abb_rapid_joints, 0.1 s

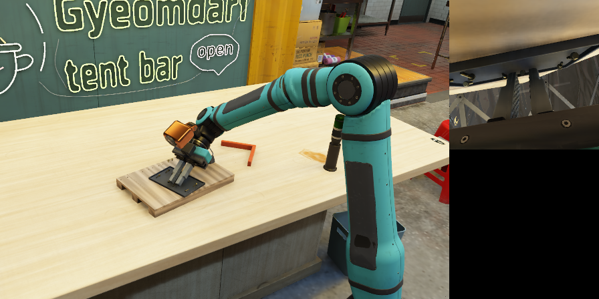R joints -5 13 112 53 82 -127, 645 229 46, -30 77 -57, -93 -36 0, 14. Base. Camera -257 784 725, 68 -56 -47, -60 -80 7
MoveAbsJ [-5.2,12.5,112.0,52.8,82.1,-127.1], vmax, fine, tool0;
g_MoveTo 14.0;
Set_base [0.0,0.0,0.0];

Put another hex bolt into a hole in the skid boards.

MoveAbsJ [-5.1,12.6,112.1,52.7,82.1,-127.2], vmax, fine, tool0;
g_MoveTo 0.0;
Set_base [0.0,-0.1,0.0];
